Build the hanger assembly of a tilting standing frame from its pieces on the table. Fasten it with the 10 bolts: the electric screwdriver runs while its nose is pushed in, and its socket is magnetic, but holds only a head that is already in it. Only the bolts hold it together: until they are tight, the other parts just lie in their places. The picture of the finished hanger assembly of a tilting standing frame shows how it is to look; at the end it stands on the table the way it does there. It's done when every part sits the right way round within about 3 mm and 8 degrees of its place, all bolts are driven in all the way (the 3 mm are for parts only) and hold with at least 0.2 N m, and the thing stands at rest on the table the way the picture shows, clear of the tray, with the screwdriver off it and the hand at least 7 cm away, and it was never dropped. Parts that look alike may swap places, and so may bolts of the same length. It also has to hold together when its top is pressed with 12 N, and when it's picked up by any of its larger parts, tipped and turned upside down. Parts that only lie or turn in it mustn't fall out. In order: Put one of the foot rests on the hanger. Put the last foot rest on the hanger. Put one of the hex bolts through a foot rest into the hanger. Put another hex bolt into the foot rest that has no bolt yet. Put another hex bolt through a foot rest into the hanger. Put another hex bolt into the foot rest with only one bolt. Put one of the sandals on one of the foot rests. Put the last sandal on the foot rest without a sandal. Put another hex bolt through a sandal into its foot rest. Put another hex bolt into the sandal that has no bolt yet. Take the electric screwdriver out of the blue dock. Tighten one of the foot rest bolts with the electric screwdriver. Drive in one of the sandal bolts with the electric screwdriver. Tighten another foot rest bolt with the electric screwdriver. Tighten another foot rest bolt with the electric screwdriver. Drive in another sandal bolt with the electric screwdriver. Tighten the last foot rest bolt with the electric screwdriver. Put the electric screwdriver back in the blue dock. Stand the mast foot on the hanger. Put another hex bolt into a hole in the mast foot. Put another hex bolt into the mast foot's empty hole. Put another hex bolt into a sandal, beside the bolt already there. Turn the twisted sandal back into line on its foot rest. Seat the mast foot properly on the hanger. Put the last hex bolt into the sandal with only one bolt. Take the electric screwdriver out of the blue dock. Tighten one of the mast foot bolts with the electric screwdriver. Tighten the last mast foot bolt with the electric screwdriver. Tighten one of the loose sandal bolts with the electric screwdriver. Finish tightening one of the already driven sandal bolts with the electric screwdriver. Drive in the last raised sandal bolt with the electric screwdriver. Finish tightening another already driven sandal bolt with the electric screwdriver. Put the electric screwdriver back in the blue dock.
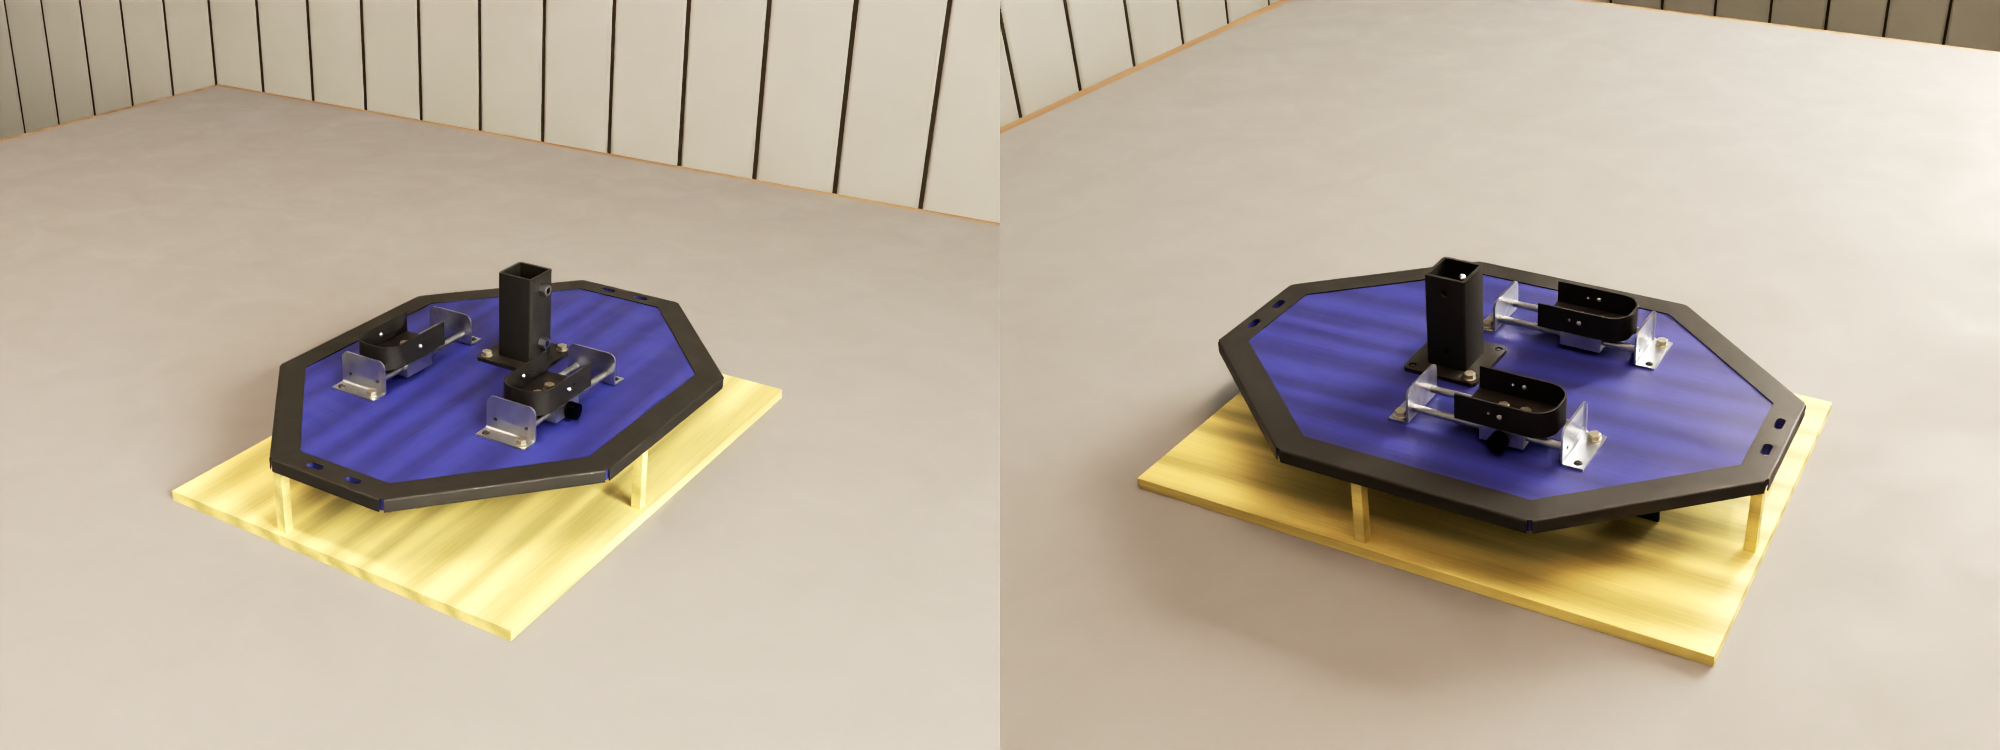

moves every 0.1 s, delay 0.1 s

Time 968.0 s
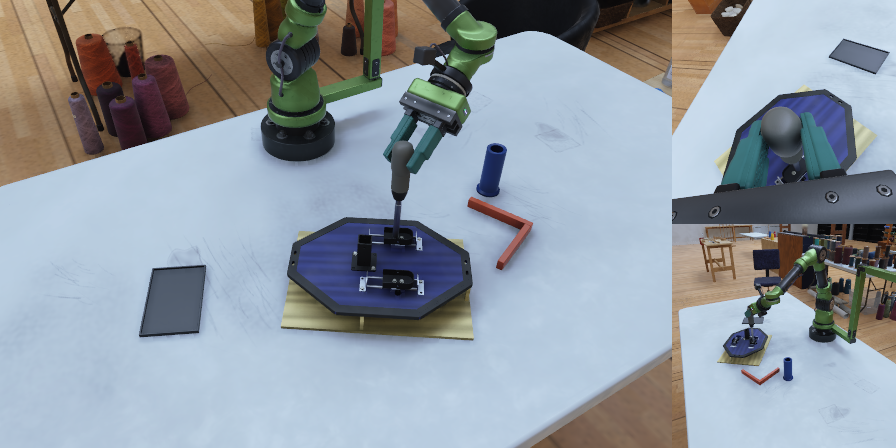C543 R520637430447558438424501565034e500568512

hold
R500500499
R499500499
hold
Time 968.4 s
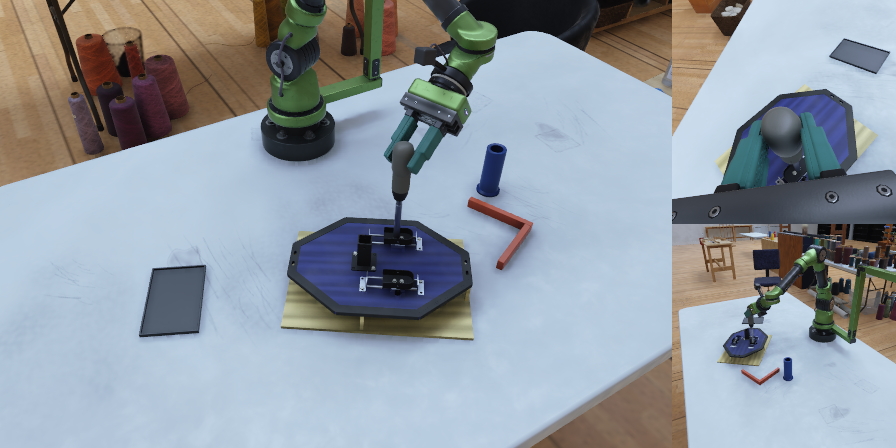C543 R521637430447558438424501565034e500568512

R498500501
hold
R500501502
R501501502
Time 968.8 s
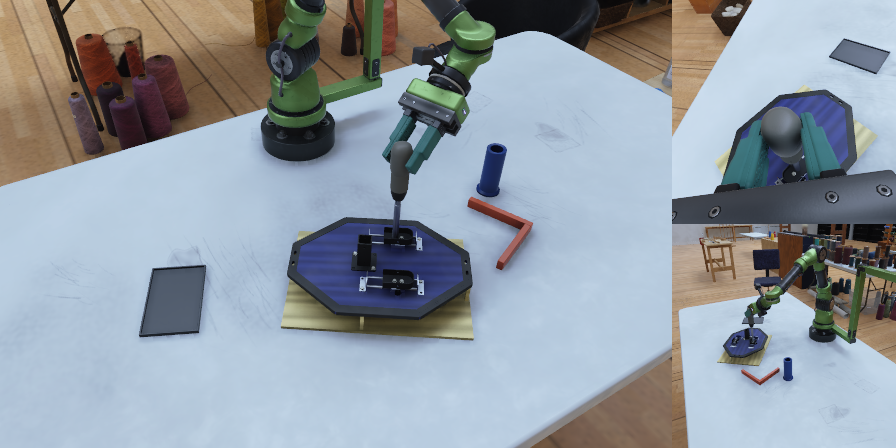C543 R520637430447558438424501565034e500568512

R502501502
R502501501
R502500500
R502500499
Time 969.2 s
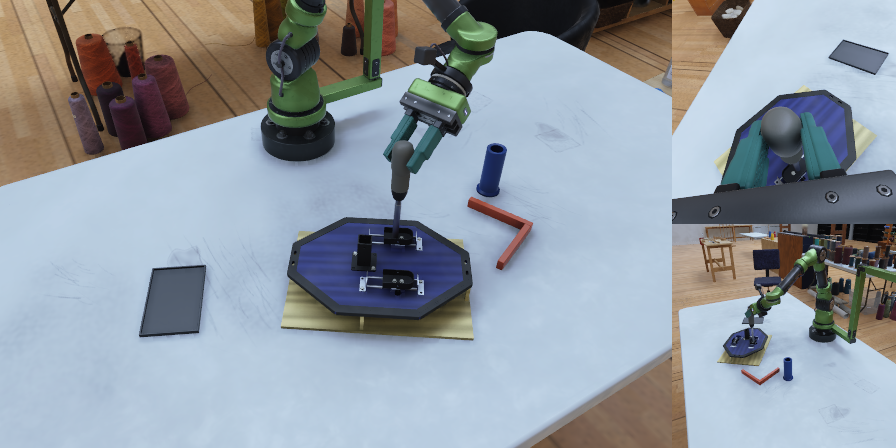C543 R521637430446557437424500565034e500568512

R501500499
R500500500
R499500500
R500500500
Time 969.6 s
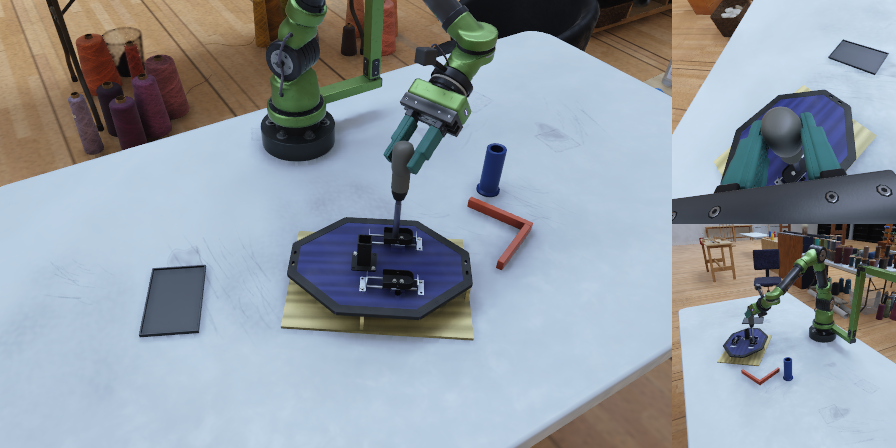C543 R521637430446557438424500565034e500568512

R501501500
R501502500
hold
hold
